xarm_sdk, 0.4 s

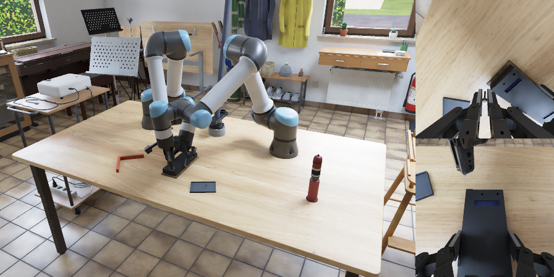R 424 1 31, 58 0 -82, 0 -100 0, 72. L 540 32 83, -8 8 -99, -78 -63 1, 8. Camera 1565 768 819, -79 -42 -44, -46 89 -2
right.set_servo_cartesian([424.2, 1.2, 31.3, 179.8, -35.2, 0.2])
right.set_gripper_position(712)
left.set_servo_cartesian([539.8, 32.4, 82.9, 179.4, 6.7, -51.1])
left.set_gripper_position(82)

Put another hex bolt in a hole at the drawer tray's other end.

right.set_servo_cartesian([424.2, 1.0, 30.7, 179.9, -35.2, 0.2])
right.set_gripper_position(601)
left.set_servo_cartesian([516.3, -2.6, 77.8, 180.0, 19.8, -50.0])
left.set_gripper_position(68)
